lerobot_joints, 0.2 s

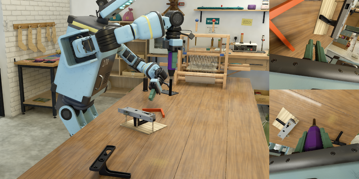R joints 124 49 -88 81 -81 106 3, 532 -349 403, 0 0 -100, 50 -86 0, 34. L joints 44 51 -50 112 -81 62 16, 346 125 102, -17 -77 -61, -23 -57 79, 8. Torso joints 472. Base. Camera 706 -1750 637, -24 94 -24, 97 24 1
{"right_j1.pos": 124.2, "right_j2.pos": 49.1, "right_j3.pos": -87.9, "right_j4.pos": 80.7, "right_j5.pos": -81.4, "right_j6.pos": 106.2, "right_j7.pos": 2.9, "right_grip.pos": 30, "left_j1.pos": 43.8, "left_j2.pos": 50.8, "left_j3.pos": -50.2, "left_j4.pos": 111.5, "left_j5.pos": -81.3, "left_j6.pos": 61.7, "left_j7.pos": 16.3, "left_grip.pos": 8, "t1.pos": 472.4, "forward.pos": 0.0, "left.pos": 0.0, "turn_left.pos": 0.0}

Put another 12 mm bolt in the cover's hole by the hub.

{"right_j1.pos": 124.3, "right_j2.pos": 49.1, "right_j3.pos": -87.8, "right_j4.pos": 80.7, "right_j5.pos": -81.4, "right_j6.pos": 106.3, "right_j7.pos": 2.9, "right_grip.pos": 0, "left_j1.pos": 43.6, "left_j2.pos": 44.3, "left_j3.pos": -50.8, "left_j4.pos": 110.5, "left_j5.pos": -83.0, "left_j6.pos": 59.9, "left_j7.pos": 2.7, "left_grip.pos": 0, "t1.pos": 472.5, "forward.pos": 0.0, "left.pos": 0.2, "turn_left.pos": 0.0}
